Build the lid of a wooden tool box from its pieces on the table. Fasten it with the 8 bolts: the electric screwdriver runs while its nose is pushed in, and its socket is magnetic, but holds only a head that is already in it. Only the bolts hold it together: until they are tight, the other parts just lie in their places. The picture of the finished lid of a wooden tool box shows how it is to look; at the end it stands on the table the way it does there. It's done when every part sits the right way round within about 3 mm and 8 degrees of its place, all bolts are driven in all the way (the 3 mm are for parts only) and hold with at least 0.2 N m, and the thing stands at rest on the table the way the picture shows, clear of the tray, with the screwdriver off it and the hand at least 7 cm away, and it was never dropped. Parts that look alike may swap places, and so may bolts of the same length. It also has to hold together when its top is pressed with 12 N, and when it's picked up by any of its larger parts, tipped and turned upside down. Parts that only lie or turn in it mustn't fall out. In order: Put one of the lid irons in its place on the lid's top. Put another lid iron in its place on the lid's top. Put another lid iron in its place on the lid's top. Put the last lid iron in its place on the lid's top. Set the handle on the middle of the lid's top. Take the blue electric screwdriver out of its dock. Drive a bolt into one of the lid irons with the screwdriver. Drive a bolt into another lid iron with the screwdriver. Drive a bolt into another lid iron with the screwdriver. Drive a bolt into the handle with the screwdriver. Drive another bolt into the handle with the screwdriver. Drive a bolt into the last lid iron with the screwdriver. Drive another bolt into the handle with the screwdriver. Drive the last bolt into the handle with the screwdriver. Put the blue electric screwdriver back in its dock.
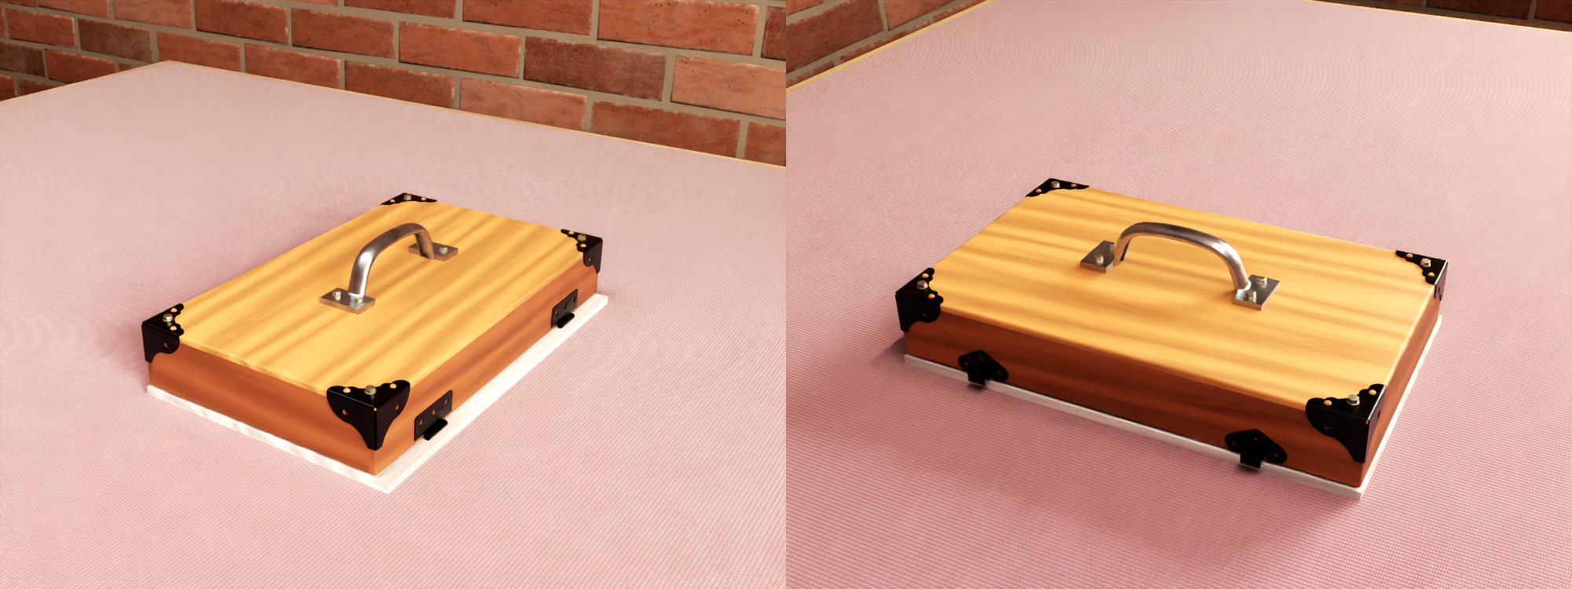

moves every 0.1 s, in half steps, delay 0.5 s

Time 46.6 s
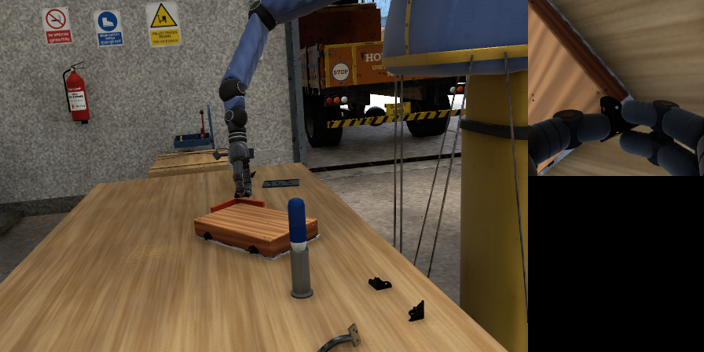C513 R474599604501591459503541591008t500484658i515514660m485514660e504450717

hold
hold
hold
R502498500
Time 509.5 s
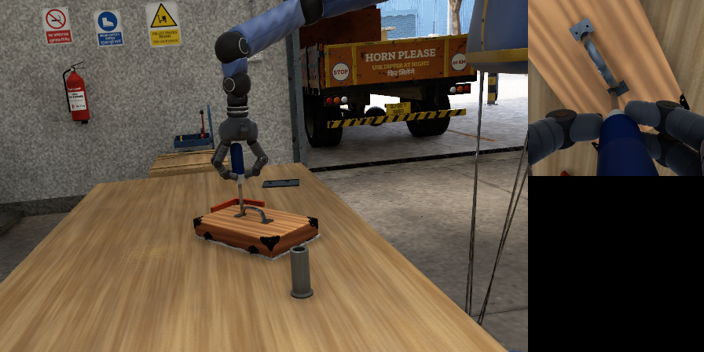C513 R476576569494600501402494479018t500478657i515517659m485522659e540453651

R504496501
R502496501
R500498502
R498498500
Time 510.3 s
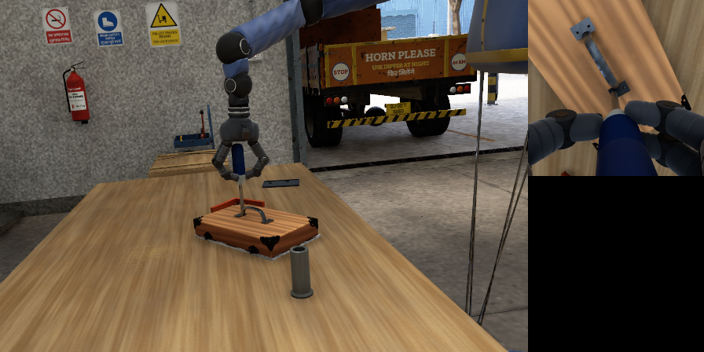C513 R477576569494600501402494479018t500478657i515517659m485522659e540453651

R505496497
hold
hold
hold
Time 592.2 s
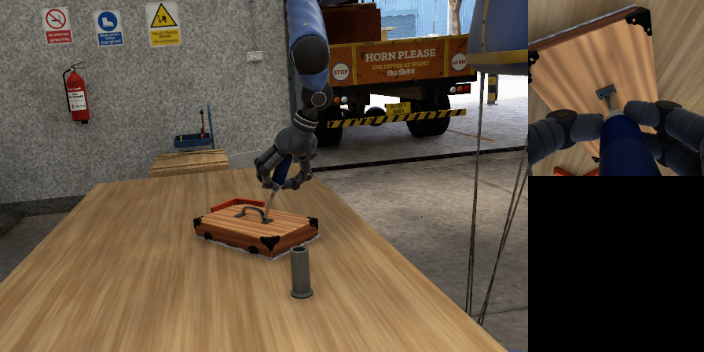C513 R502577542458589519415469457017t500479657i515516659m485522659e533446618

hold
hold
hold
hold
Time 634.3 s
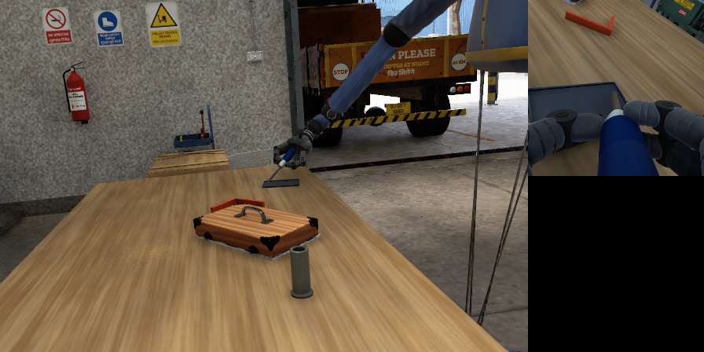C513 R511600721438546436421470554017t500479657i515516659m485522659e640474741

hold
hold
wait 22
R503488493
R501480487
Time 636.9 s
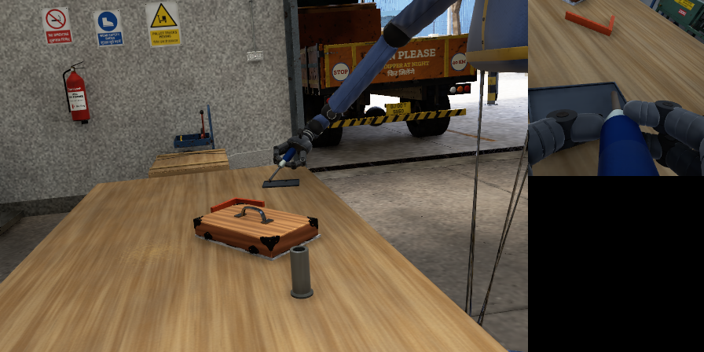C513 R511600721438546436421470554017t500479657i515516659m485522659e640474741

R500466473504498499500e498476509
R500452455508498498500
R498438439512496499500
R500432422516494498500
R498434410520492497500e503446514
R496442402519492495500
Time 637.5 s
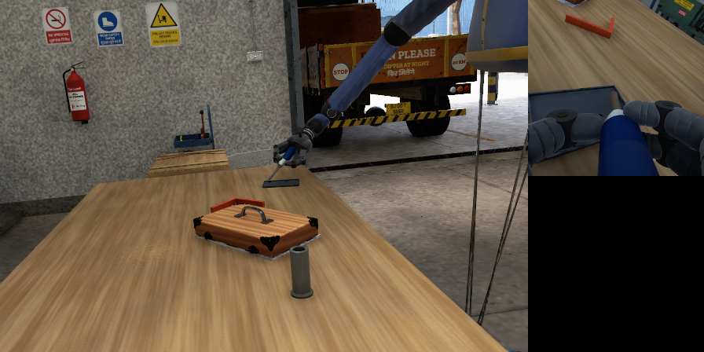C513 R511598719439546436421470554017t500479657i515516659m485522659e641473742

R495450397519492495500
R496456396519490495500e480474501
R495460397522490497500
R492464395522490497500
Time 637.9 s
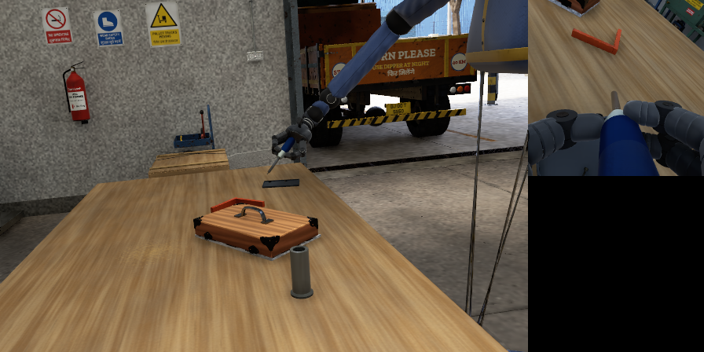C513 R510586705441553439420465548017t500479657i515516659m485522659e644462746

R493468391519490495500e455490490
R492468393519490495500
R494470393519488495500e437492484
R494474393519488494500
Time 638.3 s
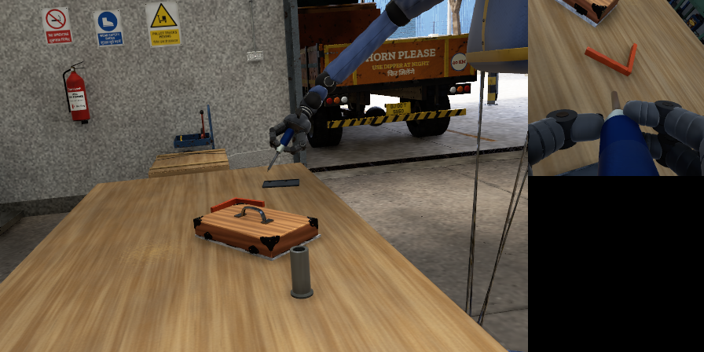C513 R509576684445562444416460538017t500479657i515516659m485522659e644454747

R491476391519488494500e422494473
R493476389519490495500
R493480389519490495500e407494462
R493484389519488494500
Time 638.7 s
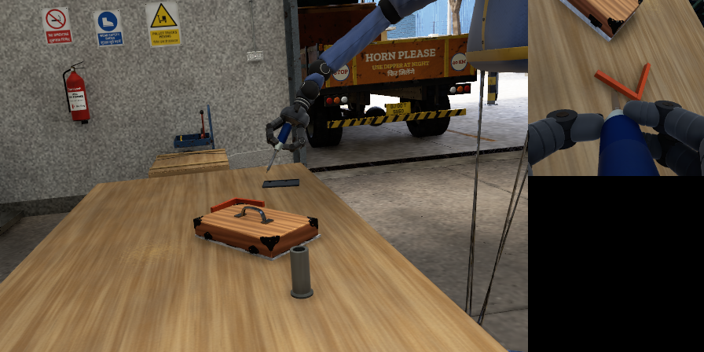C513 R507571661450572451413458526017t500479657i515516659m485522659e635451746

R489482392519488494500e395492446
R491484391519488494500e391488437
R493488389517488494500
R492488387517488492500e386488417
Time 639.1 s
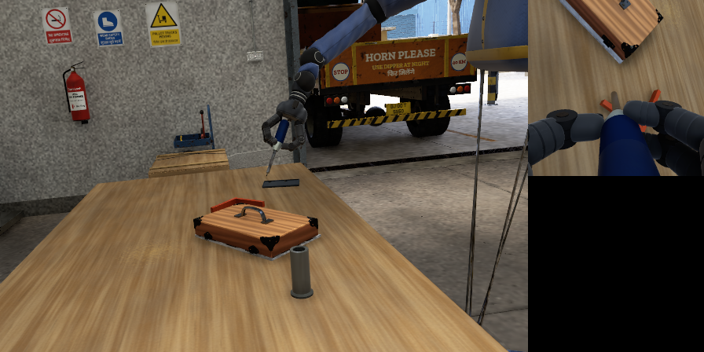C513 R506567638457580458410458513017t500479657i515516659m485522659e619450740

R493488389519488492500
R489488390519486494500e389482401
R491492389517486492500
R491494391517488492500e402484387
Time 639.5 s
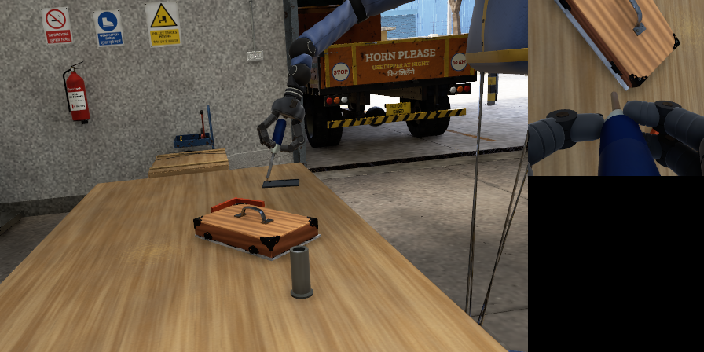C513 R504565615464586465408461499017t500479657i515516659m485522659e597448729

R493496389517488492500
R492498387517486492500e412486370
R495500388516486490500
R490498387517486492500e429490362
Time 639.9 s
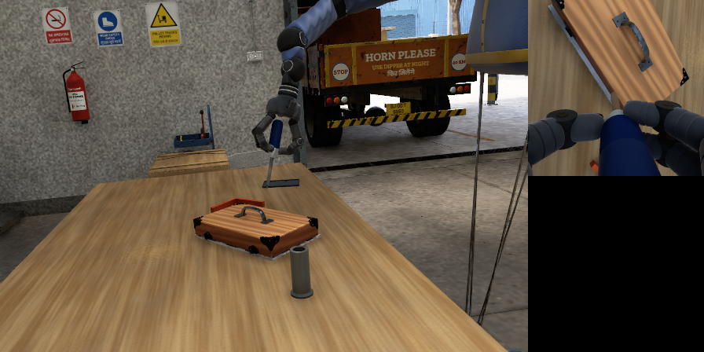C513 R502564592471592473407466485017t500479657i515516659m485522659e573445709

R491500389517486492500i500495498
R491500389517486492500e446494356
R491504391514488491500
R490506396512488491500e466500362
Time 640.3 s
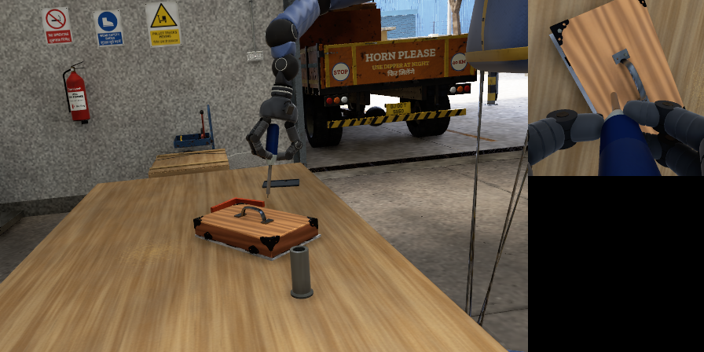C513 R500564569479596481407475473017t500479657i515516659m485522659e553443683

R494506405511488493500
R498508418509490496500
R497510433507494496500
R498514449e497514433
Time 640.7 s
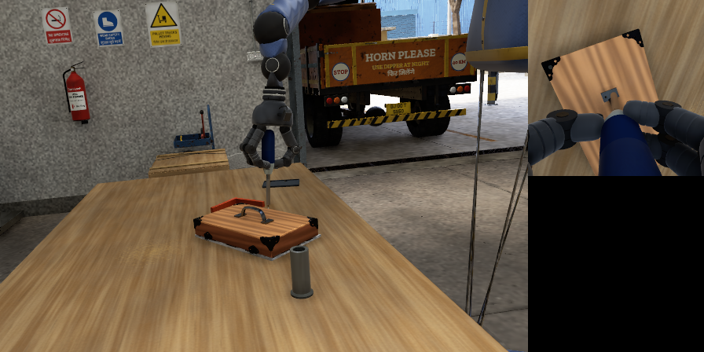C513 R498566545487599491409485461017t500479657i515515659m485522659e539441653

R500514465500498500500
R499512480
R502510489
R501504496
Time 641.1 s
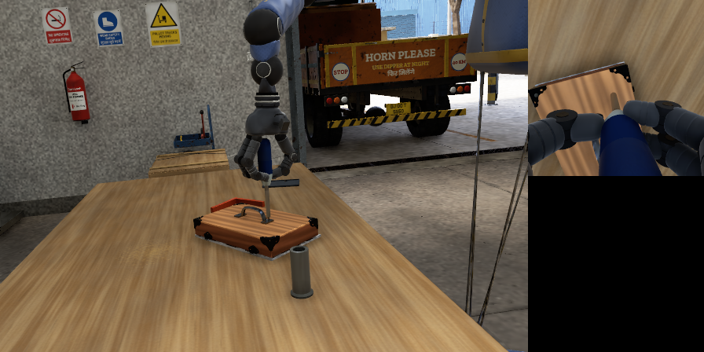C513 R496568526494600498412493453017t500479657i515515659m485522659e534442626

R502500500
hold
hold
hold
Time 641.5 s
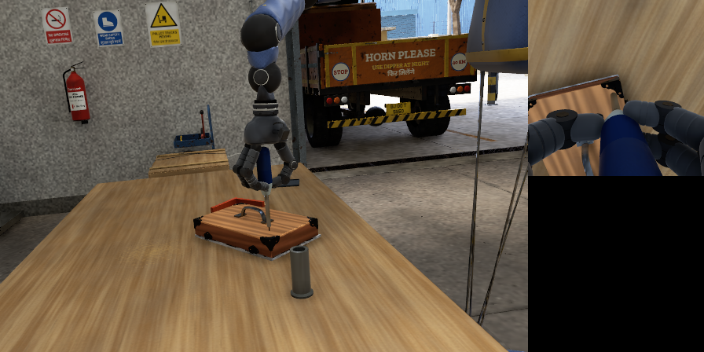C513 R496572520495600498413495452017t500479657i515515659m485522659e533444616

hold
hold
hold
hold
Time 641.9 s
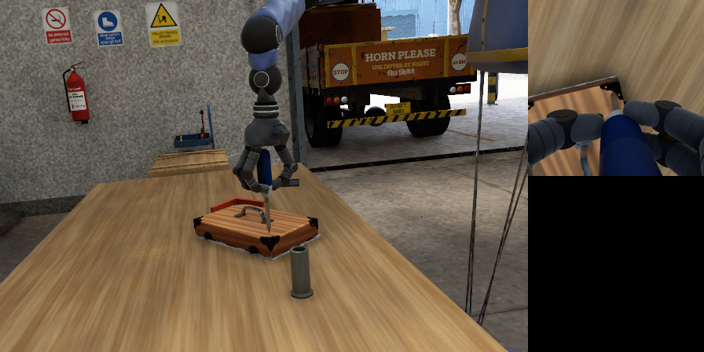C513 R496573520494600498413494452017t500479657i515515659m485522659e533445615

hold
Rm500483492
hold
hold
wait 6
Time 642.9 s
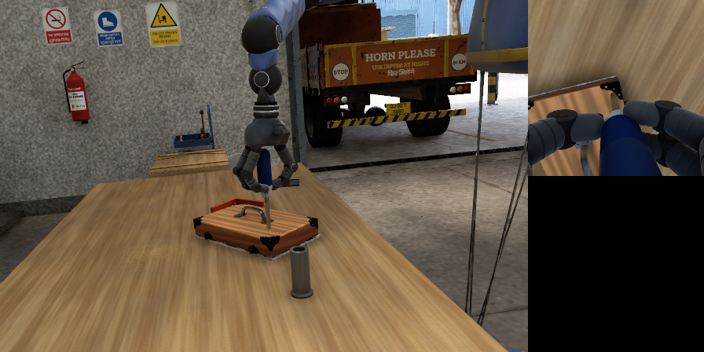C513 R496573520494600498413494452017t500479657i515515659m485522659e533445615

hold
hold
hold
Ri500495497
hold
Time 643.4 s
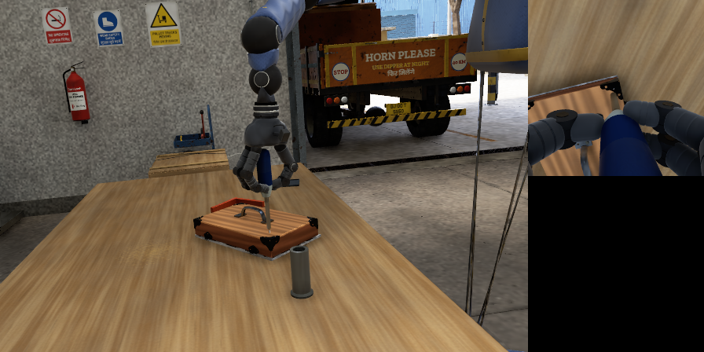C513 R496573520494600498413494452017t500479657i515515659m485522659e533445615

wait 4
R503496497
R503500495
R503502493
R503502493
R503502493
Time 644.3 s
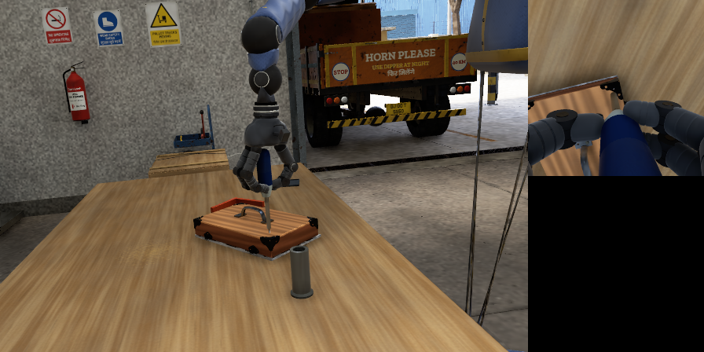C513 R496573520494600498413494452017t500479657i515515659m485522659e533445615

R503504495
hold
R502498500
hold
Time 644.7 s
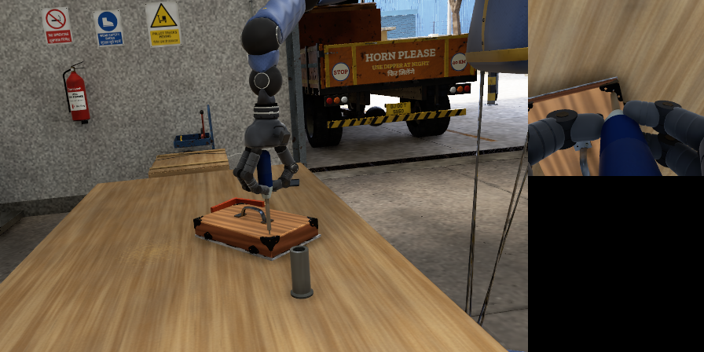C513 R496574519494600498413494452017t500479657i515515659m485522659e533446615

hold
hold
hold
hold
